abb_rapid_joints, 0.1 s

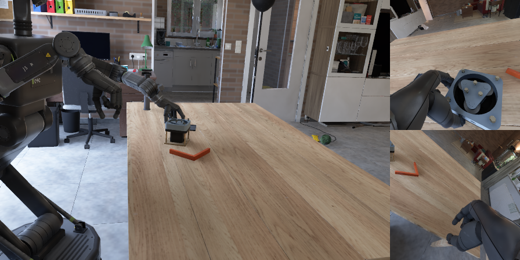R joints 65 60 -38 111 71 -85 20, 489 -284 274, 1 0 -100, 94 34 1, 11, tips 15 29 125, 16 66 125, 7 43 74, -10 40 66, -22 39 60. L joints 52 59 -63 103 30 -63 102, 553 318 77, 28 -31 -91, -74 -68 1, 64, tips 10 -6 124, 23 -86 126, 6 -85 125, -10 -40 62, -21 -40 56. Torso joints 272. Base. Camera 894 -1147 536, -15 94 -31, 98 18 5
T_ROB_R: MoveAbsJ [65.1,59.8,-38.3,110.7,71.2,-84.8,20.4], vmax, fine, tool0;
T_ROB_R: g_MoveTo 11.0;
T_ROB_R: Set_thumb [15.2,28.6,124.7];
T_ROB_R: Set_index [15.6,65.8,125.5];
T_ROB_R: Set_middle [6.6,43.4,74.4];
T_ROB_R: Set_ring [-10.3,40.4,66.3];
T_ROB_R: Set_little [-21.8,39.0,59.6];
T_ROB_L: MoveAbsJ [52.3,59.4,-62.6,103.5,30.4,-62.6,102.0], vmax, fine, tool0;
T_ROB_L: g_MoveTo 64.1;
T_ROB_L: Set_thumb [9.8,-6.4,124.5];
T_ROB_L: Set_index [22.7,-86.1,125.7];
T_ROB_L: Set_middle [5.8,-84.9,125.3];
T_ROB_L: Set_ring [-9.9,-40.2,62.4];
T_ROB_L: Set_little [-21.1,-39.5,55.8];
Set_torso [271.6];
Set_base [0.0,0.0,0.0];

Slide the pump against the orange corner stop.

T_ROB_R: MoveAbsJ [65.1,59.8,-38.4,110.6,71.2,-84.9,20.3], vmax, fine, tool0;
T_ROB_R: g_MoveTo 11.1;
T_ROB_R: Set_thumb [15.3,28.6,124.7];
T_ROB_R: Set_index [15.3,65.5,125.4];
T_ROB_R: Set_middle [6.4,43.4,74.5];
T_ROB_R: Set_ring [-10.5,40.2,65.9];
T_ROB_R: Set_little [-21.0,38.9,59.4];
T_ROB_L: MoveAbsJ [53.9,58.9,-62.9,98.3,35.1,-56.0,93.5], vmax, fine, tool0;
T_ROB_L: g_MoveTo 52.4;
T_ROB_L: Set_thumb [14.6,-9.8,124.5];
T_ROB_L: Set_index [23.8,-85.7,125.8];
T_ROB_L: Set_middle [5.8,-86.1,125.3];
T_ROB_L: Set_ring [-9.9,-40.2,59.7];
T_ROB_L: Set_little [-21.2,-39.5,53.9];
Set_base [0.1,0.0,0.0];
